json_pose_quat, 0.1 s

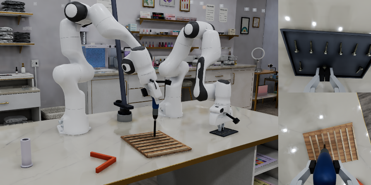R 428 -68 217, 10 33 -94, 94 -33 -1, 34. L 491 369 15, 0 0 -100, 18 -98 0, 2. Camera 1574 -923 509, -82 54 -17, 55 84 1
{"right": {"position": [0.428, -0.068, 0.217], "rotation": [0.104, -0.805, -0.568, -0.138], "gripper": 0.034}, "left": {"position": [0.491, 0.369, 0.015], "rotation": [0.002, -0.996, -0.089, -0.002], "gripper": 0.002}}

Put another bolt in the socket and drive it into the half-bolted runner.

{"right": {"position": [0.428, -0.068, 0.211], "rotation": [0.104, -0.804, -0.568, -0.139], "gripper": 0.000}, "left": {"gripper": 0.000}}
